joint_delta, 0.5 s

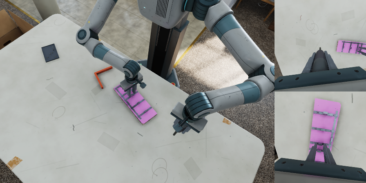R joints 60 3 -85 97 -120 96 15, 475 108 52, 1 0 -100, 97 -25 0, 27. L joints 78 66 -72 102 -93 98 -145, 567 456 260, 0 0 -100, 0 -100 0, 37. Torso joints 750. Base. Camera 890 427 1056, -39 -26 -88, -60 80 3

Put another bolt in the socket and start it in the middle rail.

R491500491487489486492500 L501500501501501501501463 B500500500
